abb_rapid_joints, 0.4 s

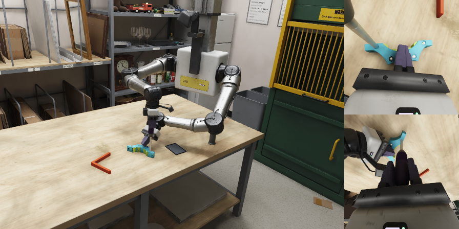R joints 83 12 -86 77 -97 91 -69, 579 1 203, 0 0 -100, 73 69 0, 29. L joints 56 10 -89 91 4 -77 86, 559 -56 56, 79 -7 -61, -8 -100 1, 0. Torso joints 317. Base. Camera 1690 739 834, -80 -45 -39, -51 86 7
T_ROB_R: MoveAbsJ [83.3,11.6,-86.1,76.5,-96.9,90.9,-68.8], vmax, fine, tool0;
T_ROB_R: g_MoveTo 29.2;
T_ROB_L: MoveAbsJ [55.9,10.4,-89.1,91.0,3.8,-76.8,85.8], vmax, fine, tool0;
T_ROB_L: g_MoveTo 0.0;
Set_torso [316.7];
Set_base [0.0,0.0,0.0];

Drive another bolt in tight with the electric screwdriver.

T_ROB_R: MoveAbsJ [82.6,11.7,-86.5,76.7,-97.5,90.2,-68.7], vmax, fine, tool0;
T_ROB_R: g_MoveTo 0.0;
T_ROB_L: MoveAbsJ [55.5,10.5,-89.4,90.7,4.0,-76.6,85.9], vmax, fine, tool0;
